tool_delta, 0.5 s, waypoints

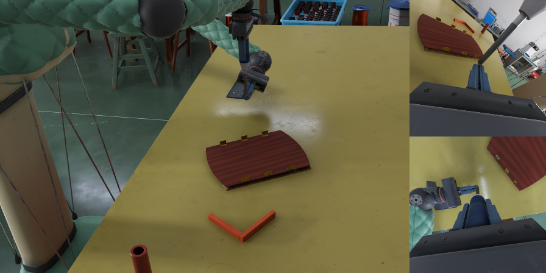R 78 630 1491, 0 100 0, -28 0 -96, 36. L 78 797 1504, -35 21 -91, -89 -38 26, 2. Camera 1655, -5 54 84, 100 9 0

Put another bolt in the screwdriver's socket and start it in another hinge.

R500500500500500500464 L500501500505501520499
